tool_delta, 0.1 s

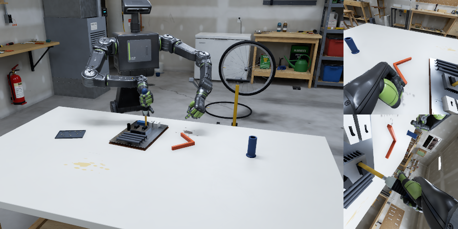R -167 535 1496, -44 28 -85, 89 6 -44, 0, tips 64 97 77, 21 31 75, 5 28 63, -11 28 60, -27 38 70. L 87 618 1559, -63 77 -9, -25 -10 96, 0, tips 21 -44 80, 17 -47 124, 6 -44 74, -10 -40 66, -22 -38 60. Base. Camera 1476, 0 36 93, 100 0 0

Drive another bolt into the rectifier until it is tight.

R504499501500499500501t500499502i500500496m500502496r499502497l500501498 L500500500t500500500i500500500m500500501r500500500l500500500 B500500500
